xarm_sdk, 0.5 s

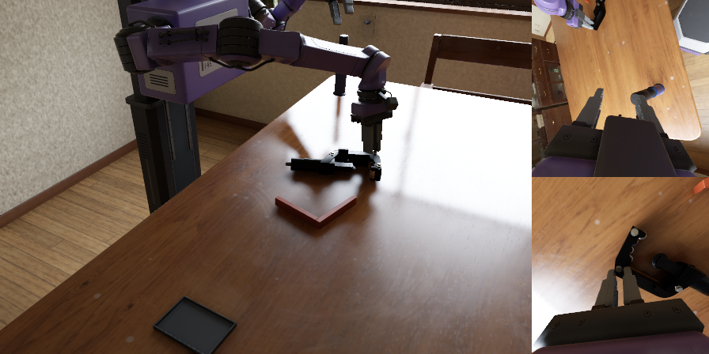R 599 -9 51, 15 -10 -98, -50 -87 1, 15. L 333 412 271, 44 -47 -76, -68 38 -63, 59. Camera 880 -1028 600, -43 73 -53, 87 50 -1
right.set_servo_cartesian([599.3, -9.2, 51.1, 179.6, -10.5, -29.9])
right.set_gripper_position(134)
left.set_servo_cartesian([333.5, 412.5, 270.9, -140.7, -8.8, -126.5])
left.set_gripper_position(538)

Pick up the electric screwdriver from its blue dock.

left.set_servo_cartesian([302.6, 460.9, 249.4, -141.1, -39.5, -98.9])
